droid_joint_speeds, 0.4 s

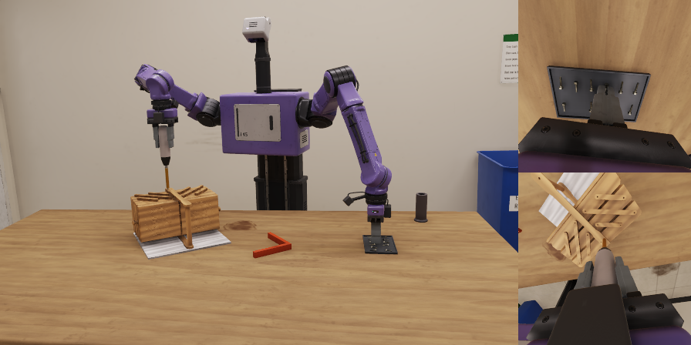R joints 137 42 55 101 -26 -102 64, 487 -198 1077, 0 -1 -100, 26 -97 1, 36. L joints 124 24 -28 97 32 -30 49, 402 519 775, 0 2 -100, -99 -14 0, 2. Torso joints 730. Base. Camera 1859 765 1324, -89 -40 -21, -40 92 -4

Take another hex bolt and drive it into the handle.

[0.00, 0.00, 0.00, 0.00, 0.00, 0.00, 0.00, 0.99, 0.00, 0.00, 0.00, 0.00, 0.00, 0.00, 0.00, 1.00, 0.000, 0.000, 0.000, 0.000]
